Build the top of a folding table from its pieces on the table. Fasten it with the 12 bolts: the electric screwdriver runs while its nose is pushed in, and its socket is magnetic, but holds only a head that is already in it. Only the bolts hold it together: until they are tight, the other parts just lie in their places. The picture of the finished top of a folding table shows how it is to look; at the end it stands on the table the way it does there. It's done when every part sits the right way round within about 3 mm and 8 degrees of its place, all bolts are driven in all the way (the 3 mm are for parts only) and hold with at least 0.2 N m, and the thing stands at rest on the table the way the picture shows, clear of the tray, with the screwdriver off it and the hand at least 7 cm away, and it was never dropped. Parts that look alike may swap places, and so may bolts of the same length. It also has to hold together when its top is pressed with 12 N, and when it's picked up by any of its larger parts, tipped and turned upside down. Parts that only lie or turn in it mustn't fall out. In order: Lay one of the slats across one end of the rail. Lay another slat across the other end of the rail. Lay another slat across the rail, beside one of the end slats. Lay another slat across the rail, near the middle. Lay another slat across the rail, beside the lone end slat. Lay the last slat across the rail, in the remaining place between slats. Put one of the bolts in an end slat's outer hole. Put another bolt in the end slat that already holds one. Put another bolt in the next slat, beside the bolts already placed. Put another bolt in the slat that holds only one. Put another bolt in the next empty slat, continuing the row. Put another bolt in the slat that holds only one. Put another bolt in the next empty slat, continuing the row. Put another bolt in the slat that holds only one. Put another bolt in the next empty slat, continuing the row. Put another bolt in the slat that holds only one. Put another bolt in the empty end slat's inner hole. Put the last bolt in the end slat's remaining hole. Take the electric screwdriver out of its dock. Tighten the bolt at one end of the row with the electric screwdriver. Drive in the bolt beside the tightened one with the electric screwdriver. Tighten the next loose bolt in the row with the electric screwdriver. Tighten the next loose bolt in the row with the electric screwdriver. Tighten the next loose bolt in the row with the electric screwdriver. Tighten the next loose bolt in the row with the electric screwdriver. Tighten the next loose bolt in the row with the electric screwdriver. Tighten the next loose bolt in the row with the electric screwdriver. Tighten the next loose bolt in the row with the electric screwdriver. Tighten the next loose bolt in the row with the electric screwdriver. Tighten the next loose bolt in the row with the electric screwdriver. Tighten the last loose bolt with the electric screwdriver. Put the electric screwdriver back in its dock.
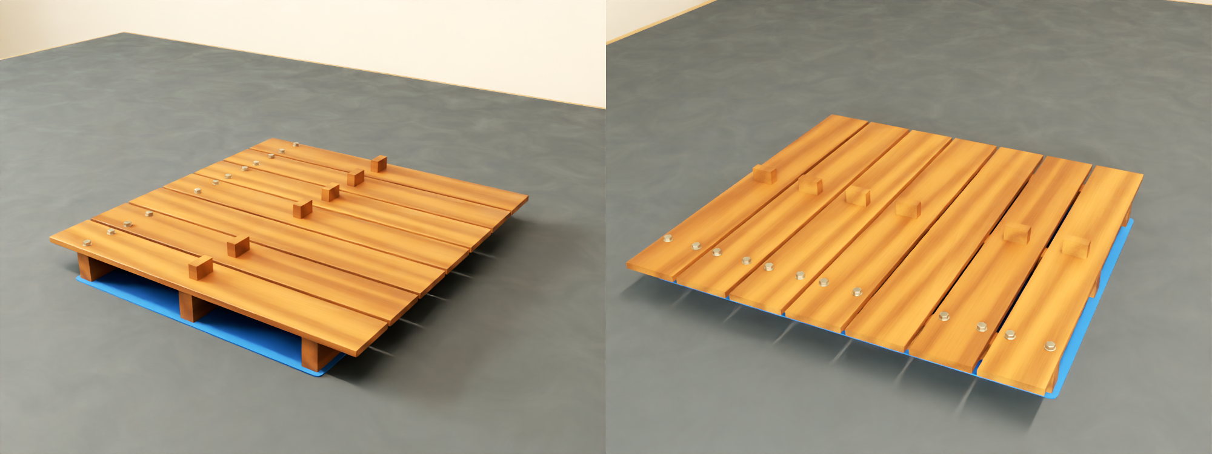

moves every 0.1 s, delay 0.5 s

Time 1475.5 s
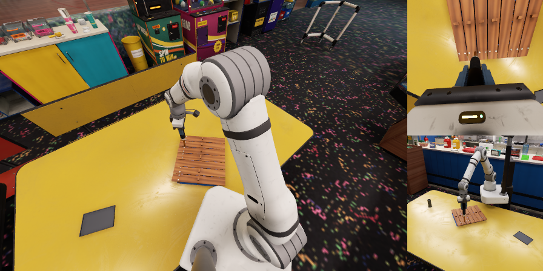C554 R470648365500600500490500400029e511534305 E522555

R499495489
R499499489
R499502492
R500502496
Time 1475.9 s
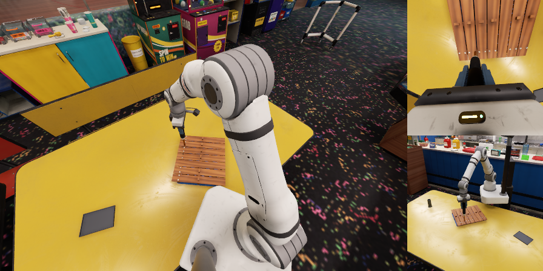C555 R470645364500600500490500400029e512533303 E522555

R500501498
hold
hold
hold
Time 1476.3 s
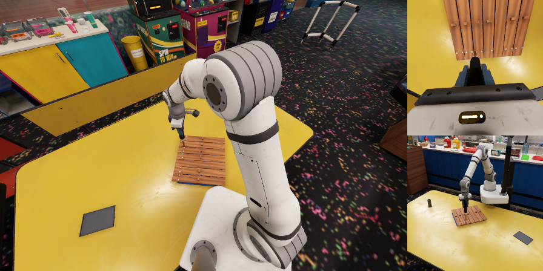C554 R470644360500600500490500400029e513531301 E522555

hold
hold
hold
hold
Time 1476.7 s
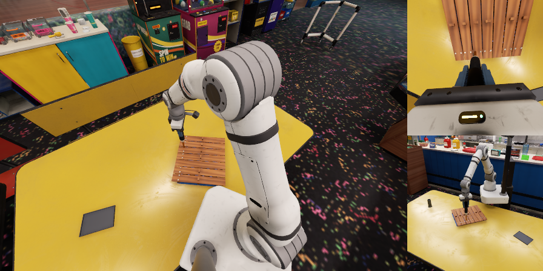C555 R470645360500600500490500400029e513531300 E522555

hold
R500500500
R500503501
R500507501
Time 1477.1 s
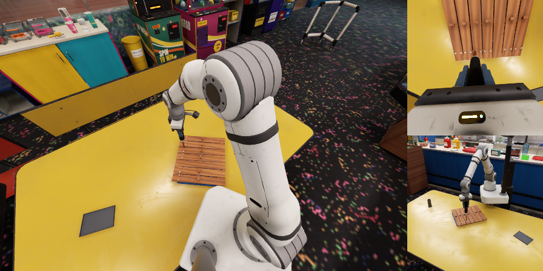C555 R470645360500600500490500400029e513531300 E522555

R500509501
R500511500
R500508500
R500507500
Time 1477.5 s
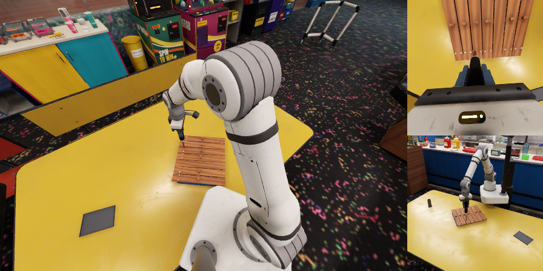C555 R470645360500600500490500400029e512532301 E522555

R500506500
hold
R500505500
R500505500
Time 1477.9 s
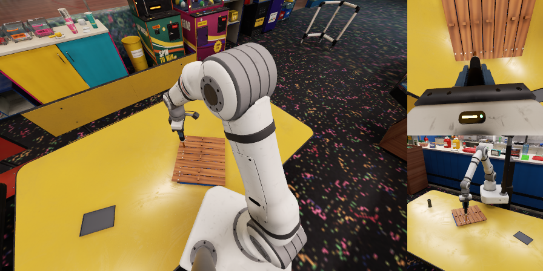C554 R470647361500600500490500400029e511533302 E522555

hold
R500504500
R500505500
hold
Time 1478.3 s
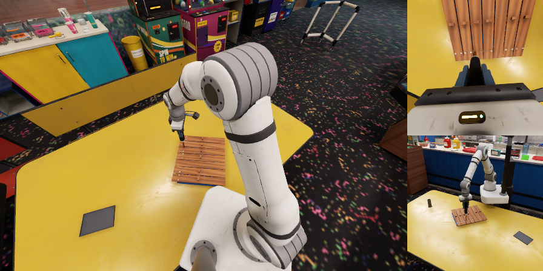C554 R470647361500600500490500400029e512532302 E522555

hold
R500505500
hold
hold
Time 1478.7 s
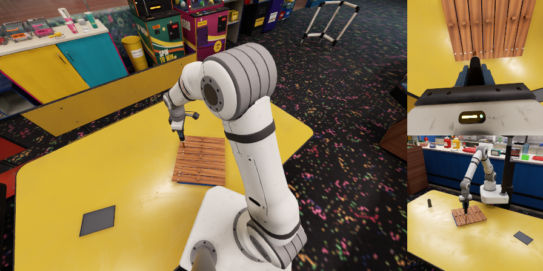C554 R470647361500600500490500400029e512533302 E522555

R500505500
hold
hold
R500505500
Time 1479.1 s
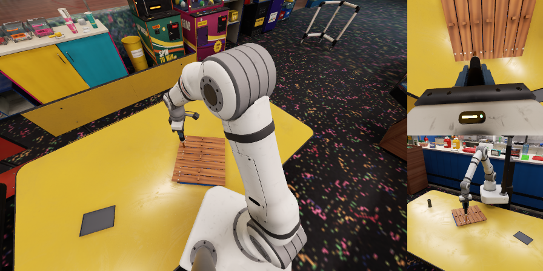C554 R470647361500600500490500400029e511533302 E522555

R500506500
hold
R500505500
hold
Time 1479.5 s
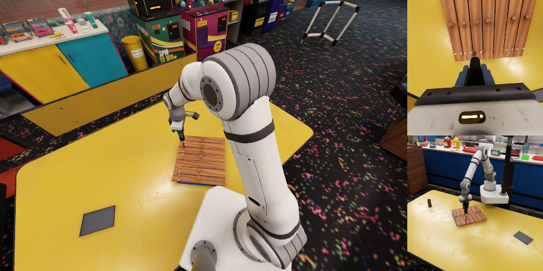C554 R470648361500600500490500400029e511533302 E522555

hold
R500505500
hold
R500505500
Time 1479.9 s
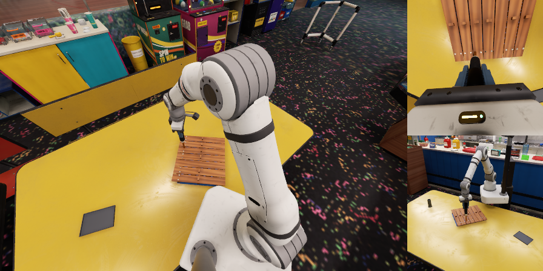C554 R470648361500600500490500400029e511533302 E522555

hold
R500506500
hold
R500505500
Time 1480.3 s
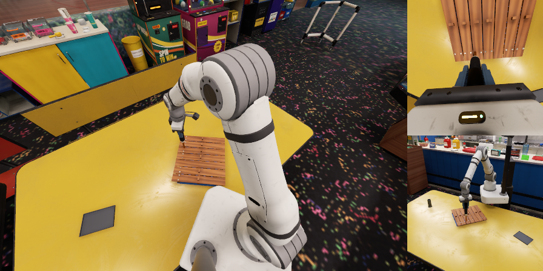C554 R470648361500600500490500400029e511533302 E522555

hold
hold
R500505500
hold
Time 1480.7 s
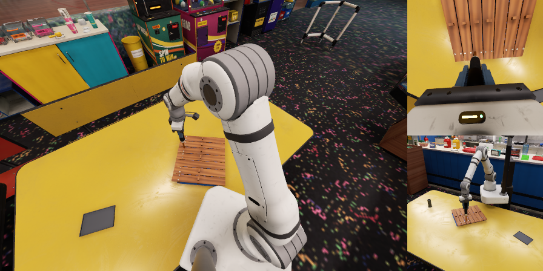C554 R470648361500600500490500400029e511533302 E522555

R500506500
hold
R500505500
hold
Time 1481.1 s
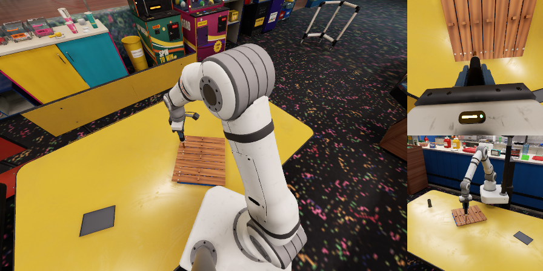C554 R470648361500600500490500400029e511533302 E522555

hold
R500505500
R500506500
hold
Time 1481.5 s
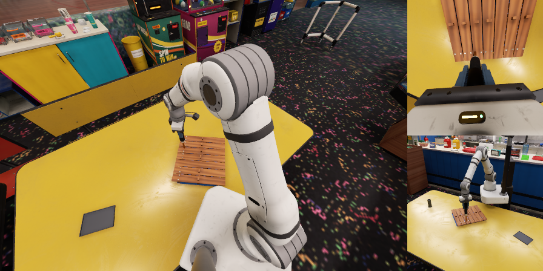C554 R470648361500600500490500400029e511533303 E522555

hold
hold
hold
hold
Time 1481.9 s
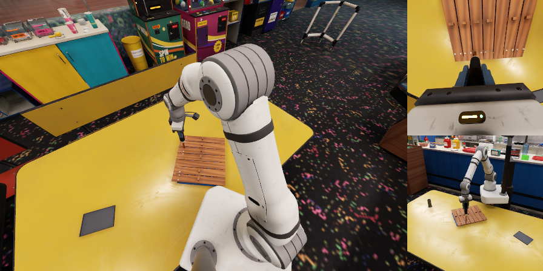C554 R470648361500600500491500400029e511533303 E522555

hold
hold
hold
hold
